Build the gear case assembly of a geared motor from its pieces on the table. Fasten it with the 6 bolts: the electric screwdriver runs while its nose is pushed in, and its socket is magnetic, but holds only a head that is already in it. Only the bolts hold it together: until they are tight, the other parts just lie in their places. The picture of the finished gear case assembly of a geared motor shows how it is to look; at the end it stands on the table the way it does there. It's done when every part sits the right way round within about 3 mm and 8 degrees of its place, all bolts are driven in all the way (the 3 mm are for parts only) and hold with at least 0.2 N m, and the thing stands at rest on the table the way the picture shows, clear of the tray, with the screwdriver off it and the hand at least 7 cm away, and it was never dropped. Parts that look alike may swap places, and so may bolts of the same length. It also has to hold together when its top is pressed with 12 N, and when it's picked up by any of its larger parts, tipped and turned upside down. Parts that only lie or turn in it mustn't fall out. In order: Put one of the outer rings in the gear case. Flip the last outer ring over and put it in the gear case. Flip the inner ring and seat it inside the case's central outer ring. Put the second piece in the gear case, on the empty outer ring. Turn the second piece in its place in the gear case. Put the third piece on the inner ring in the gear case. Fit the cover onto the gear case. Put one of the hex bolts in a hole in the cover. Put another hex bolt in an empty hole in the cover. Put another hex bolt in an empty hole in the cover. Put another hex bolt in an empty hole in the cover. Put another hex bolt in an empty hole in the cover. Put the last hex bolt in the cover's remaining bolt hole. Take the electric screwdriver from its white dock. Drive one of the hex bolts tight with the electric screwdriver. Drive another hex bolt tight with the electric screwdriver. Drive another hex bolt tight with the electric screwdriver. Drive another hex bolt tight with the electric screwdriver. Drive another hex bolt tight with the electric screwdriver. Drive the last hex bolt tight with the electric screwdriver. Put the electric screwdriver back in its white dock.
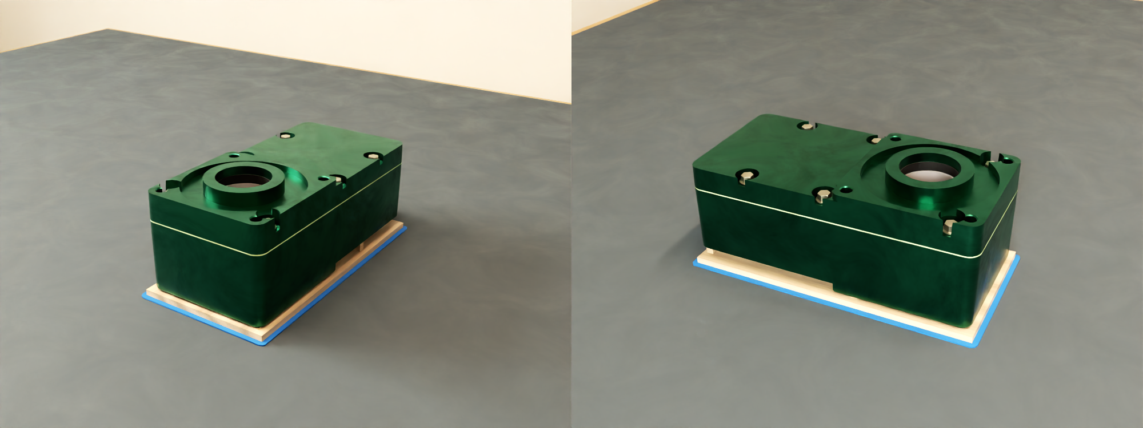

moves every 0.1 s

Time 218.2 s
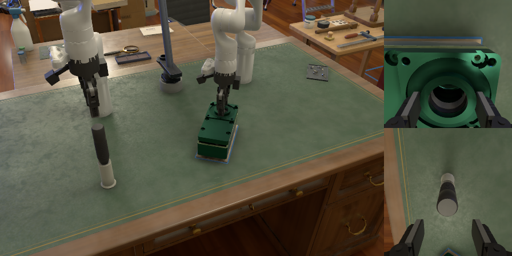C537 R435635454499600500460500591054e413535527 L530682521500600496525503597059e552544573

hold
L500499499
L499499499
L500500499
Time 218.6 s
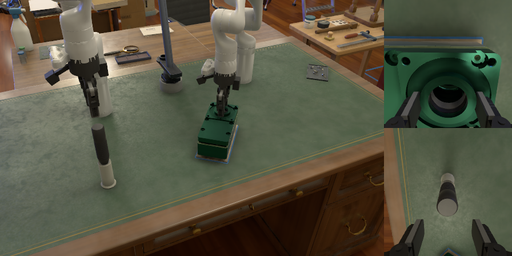C537 R435635454499600500460500591054e413535527 L529682521500600496525504597059e551544573

L500500500
L500500500
L500500499500500500500
hold
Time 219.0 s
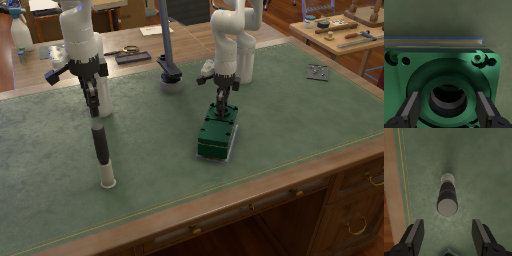C537 R435635454499600500460500591054e413535527 L529683521500600497526503597059e551545572

L500499500
hold
hold
hold
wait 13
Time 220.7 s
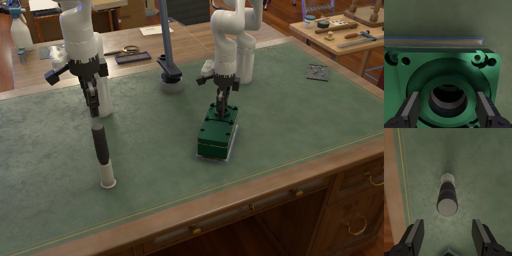C537 R435635454499600500460500591054e413535527 L529683521500600497526503597059e551545572

L499499500500499500500
L499499501501498500500
L500500500500501500500
L501501500500503500500
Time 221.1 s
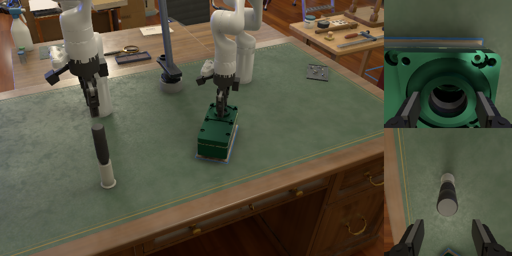C537 R435635454499600500460500591054e413535527 L529683521500600497526503596059e551545572

L500500500500500500500
L499500500501498500500
L500500500
L501501500500501500500
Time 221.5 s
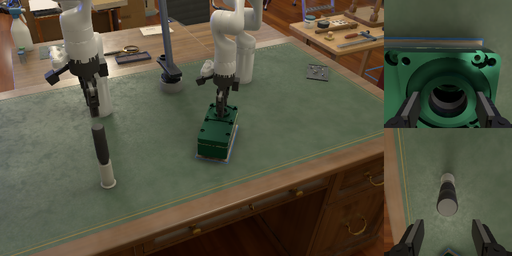C537 R435635454499600500460500591054e413535527 L529683521500600497525503597059e551545572

hold
L500501500501500500500
L499501500501499500500
L499502500
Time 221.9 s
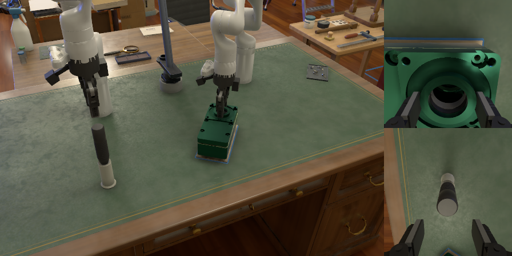C537 R435635454499600500460500591054e413535527 L529683521500600496525504597059e551545572

L500503500
L501503500
L501503500
L501503500500500500500
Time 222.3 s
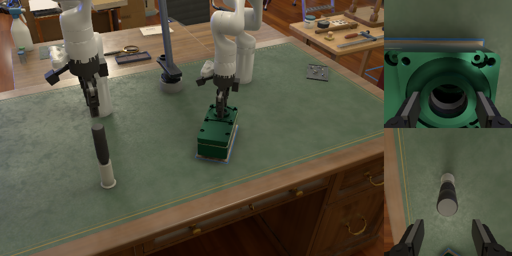C537 R435635454499600500460500591054e413535527 L529684521500600496525504597059e551545572

hold
hold
hold
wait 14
L500500500501499499500
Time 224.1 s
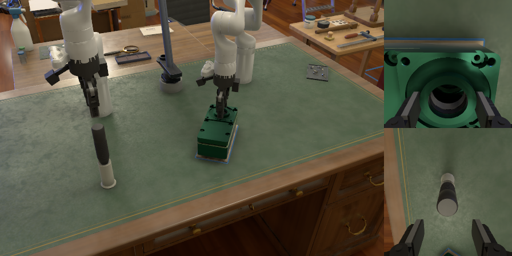C537 R435635454499600500460500591054e413535527 L529684521499600496525504597059e551545572

L500499500
L500497501502498500500
L500496501
L500497501501500500500
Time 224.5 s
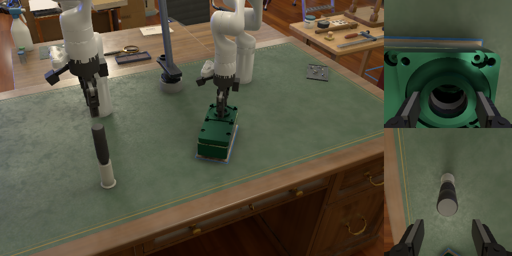C537 R435635454499600500460500591054e413535527 L529683522500600498524502597059e551545572

L500498500500502500500
L501498500499503500500
L501498499
L499498500499498500500
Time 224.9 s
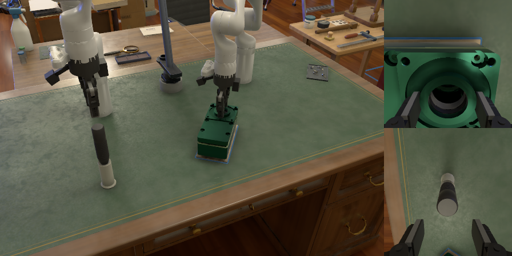C537 R435635454499600500460500591054e413535527 L529683522500600498526502597059e551545572

hold
L500498499500501500500
L502498498500503500500
L500499499499501500500
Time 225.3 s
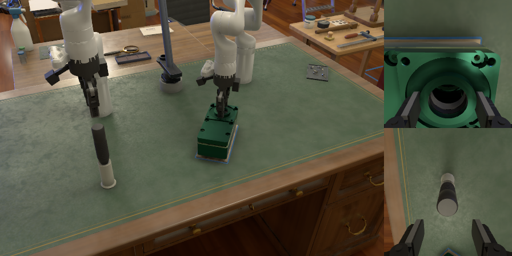C537 R435635454499600500460500591054e413535527 L530683521500600498527502596059e551545571

L499500499499498500500
hold
L500500500e496501499
L500501500
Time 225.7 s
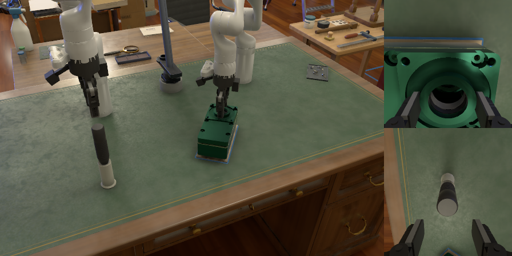C537 R435635454499600500460500591054e413535527 L529683521500600497525502597059e550545572

L500502500499500501500
L500503500
hold
hold
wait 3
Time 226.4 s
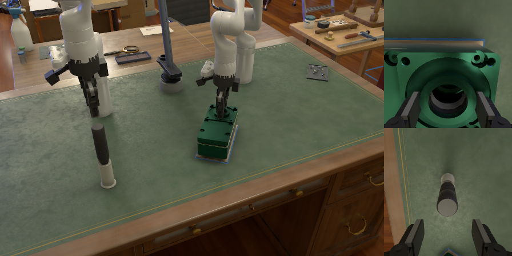C537 R435635454499600500460500591054e413535527 L529684521499600496525504597059e550545572

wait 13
L501501500
L501500500501500499500
L501499500
L501498500
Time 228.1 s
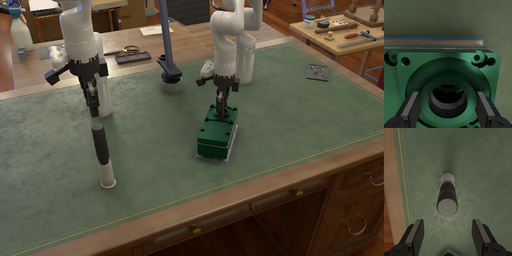C537 R435635454499600500460500591054e413535527 L529684521500600496525504597059e550545572

L501497500501500500500
L500497500
L499497501
hold
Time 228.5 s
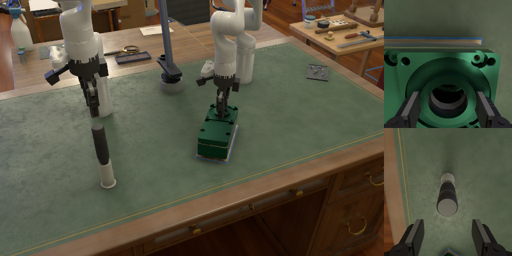C537 R435635454499600500460500591054e413535527 L529683521500600498525502597059e550545572

L498498500
hold
L499498498
L501498498
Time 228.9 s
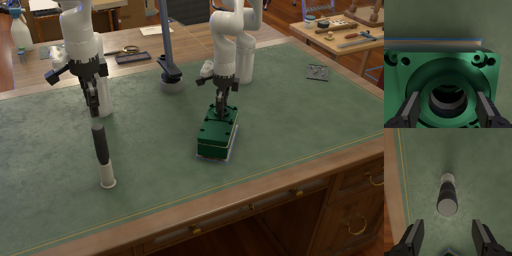C537 R435635454499600500460500591054e413535527 L529683521500600498525502597059e550545572

hold
L501498499
L501498500
L501498501
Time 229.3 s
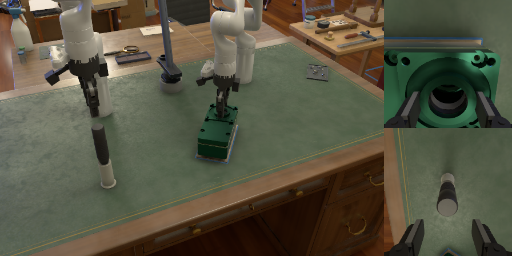C537 R435635454499600500460500591054e413535527 L529683521500600498526502597059e551545571

L500498501
L498498501
hold
L498499500
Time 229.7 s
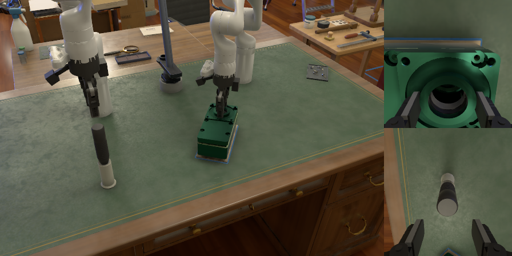C537 R435635454499600500460500591054e413535527 L529683522500600498525502597059e550545572

L499499499
L499498498
hold
L501498498
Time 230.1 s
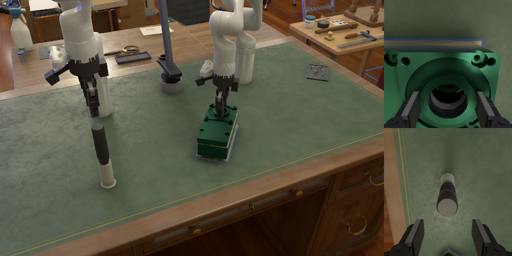C537 R435635454499600500460500591054e413535527 L529683521500600498525502597059e550545571

L502498498
hold
L501499499
hold
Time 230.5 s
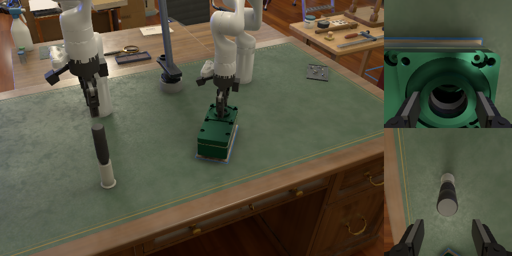C537 R435635454499600500460500591054e413535527 L529683521500600498526502597059e551545571

L500500500
L500500500
L500502500
hold
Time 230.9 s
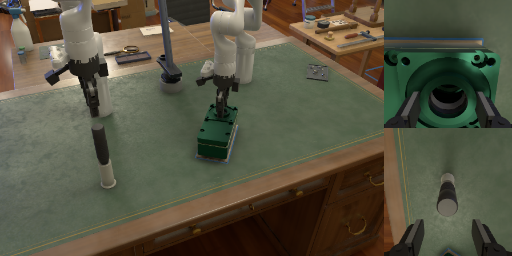C537 R435635454499600500460500591054e413535527 L529683521500600497526503597059e550545572

L500503500499500500500
hold
hold
L500502501
hold
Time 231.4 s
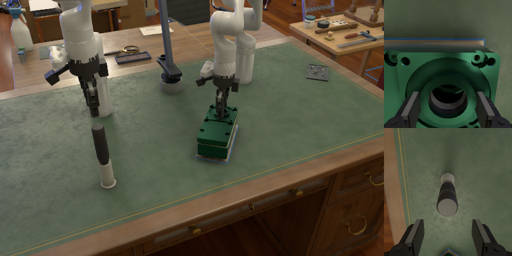C537 R435635454499600500460500591054e413535527 L529684521500600496526504597059e550545572

hold
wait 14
L501501501501499500500
L500499501
L500498502501498500500
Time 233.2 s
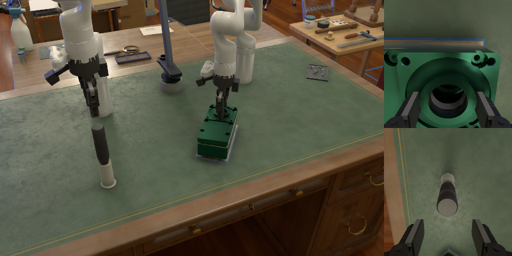C537 R435635454499600500460500591054e413535527 L529684521500600496525504597059e550545572

L500496502501498500500
hold
L500497501500500500500
L502497499500503500500
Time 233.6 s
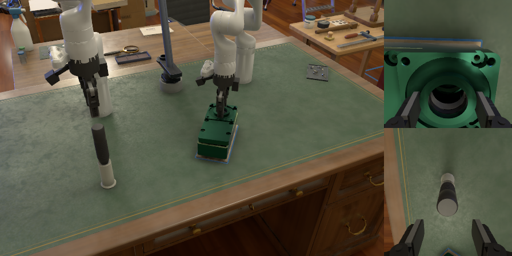C537 R435635454499600500460500591054e413535527 L529683522500600498523502597059e550545572

L503498499499505500500
L501499499499502500500
L498499500499497500500
L497498500500496500500
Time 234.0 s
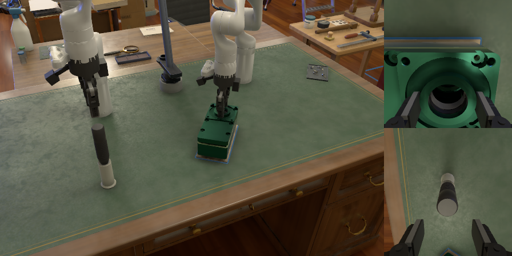C537 R435635454499600500460500591054e413535527 L529683522500600498525502597059e551545572

hold
L501499499499503500500
L502500499499505500500
L501499500500501500500
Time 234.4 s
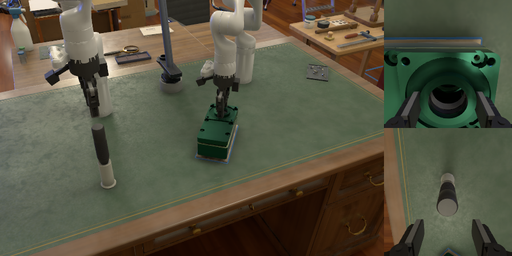C537 R435635454499600500460500591054e413535527 L529683521500600497527502596059e551545572

L498500500500497500500
L498500500499497500500
L499501500
L500501500
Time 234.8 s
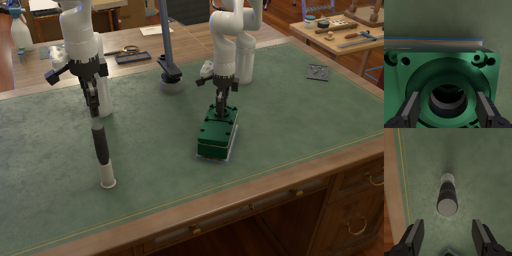C537 R435635454499600500460500591054e413535527 L529684521501600497524503597059e550545572

L500502500
L501502500500501500500
L501502501
hold
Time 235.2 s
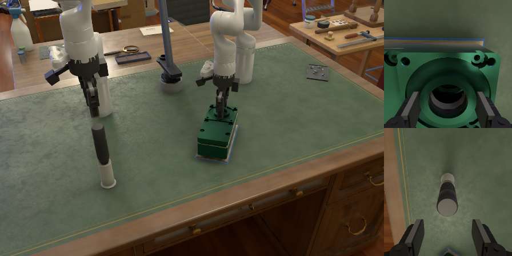C537 R435635454499600500460500591054e413535527 L529684521500600496525504597059e550545572

L500502501
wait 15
L500501501501500500500
L500500501501499500500
L499499502
L499497502501498500500
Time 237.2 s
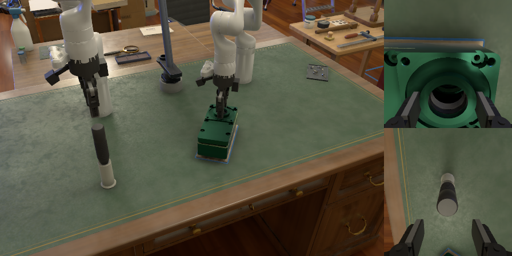C537 R435635454499600500460500591054e413535527 L529684521500600496524504597059e550545572

L499496501501498500500
L499496500501499500500
L501497499500502500500
L503498499499506500500
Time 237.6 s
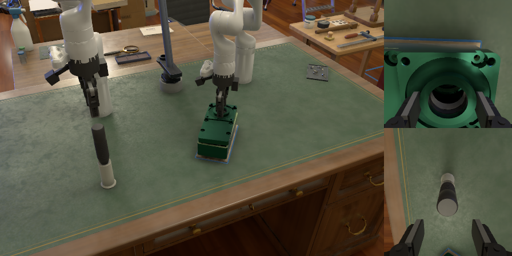C537 R435635454499600500460500591054e413535527 L529683522501600498524502597059e550545572

hold
L499498499500498501500
L498498499500496500500
L498499499499497500500
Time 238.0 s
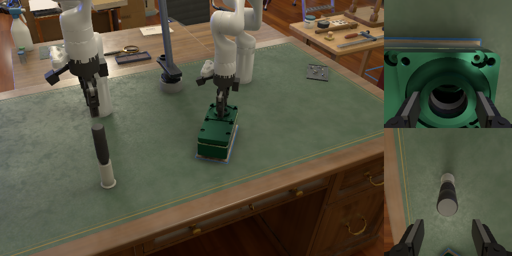C537 R435635454499600500460500591054e413535527 L529683522500600499524501597059e551545572

L500499499499501500500
L503499499499505500500
hold
L499499500499498500500
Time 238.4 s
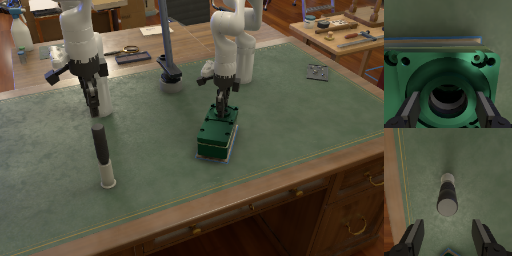C537 R435635454499600500460500591054e413535527 L530683521500600498528502596059e551545571

L497499500500495500500
L498500500
L500501500499500501500
L501502500
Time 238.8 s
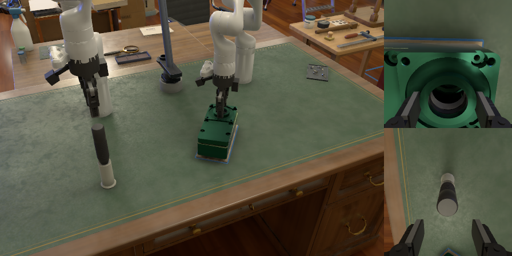C537 R435635454499600500460500591054e413535527 L529684521500600497524503597059e550545572

L501502500500501500500
L501502500
L501502500501501500500
hold
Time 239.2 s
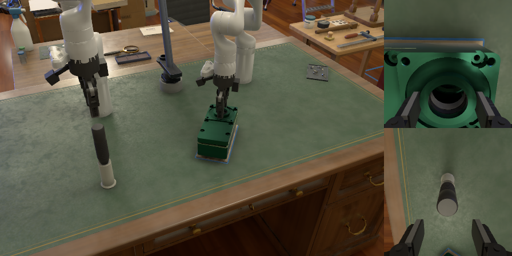C537 R435635454499600500460500591054e413535527 L529684521500600496525504597059e551545572

hold
hold
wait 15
L500501500
L500500500
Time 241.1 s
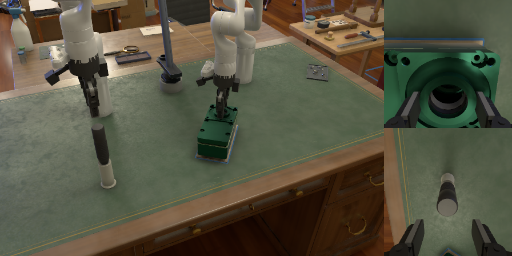C537 R435635454499600500460500591054e413535527 L529684521500600496526504597059e551545572

L500499500
L500498499
L500497499
L501497499
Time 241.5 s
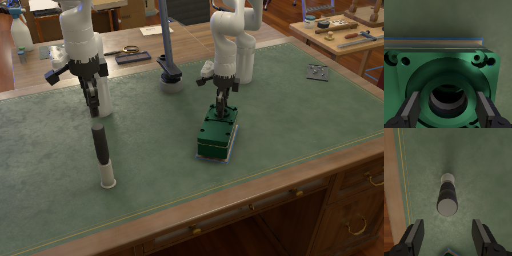C537 R435635454499600500460500591054e413535527 L529683521500600498526502597059e551545571

L501497500500500500500
L501497500
L500497501
L499498500
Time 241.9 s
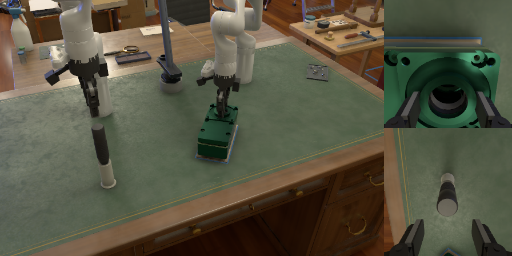C537 R435635454499600500460500591054e413535527 L530683522500600498526502597059e551545571

L498498499
hold
L499498498
hold
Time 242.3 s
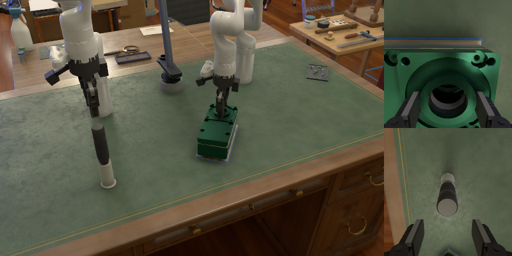C537 R435635454499600500460500591054e413535527 L529683521500600498526502597059e551545571

L500498499
L501498499
L502498500
hold
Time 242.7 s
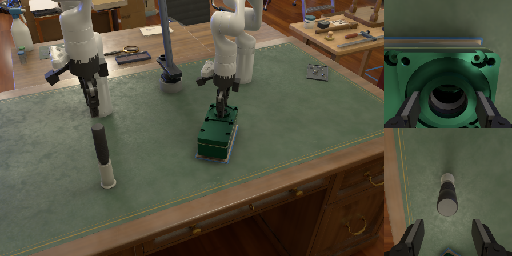C537 R435635454499600500460500591054e413535527 L529683521500600498526502597059e551545571

L501498501
L499498501
hold
L498498501
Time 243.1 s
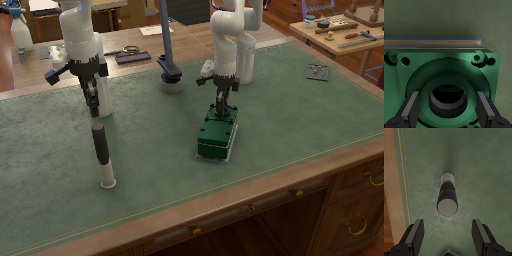C537 R435635454499600500460500591054e413535527 L529683521500600498526502597059e551545571

L498498500
L498498499
L498498498
L499499498
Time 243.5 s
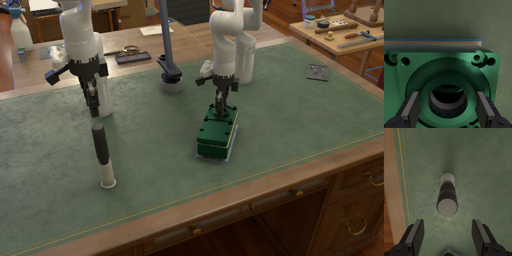C537 R435635454499600500460500591054e413535527 L529683521500600498526502597059e551545571

L500499499
L502499500
L502500500
L502501500
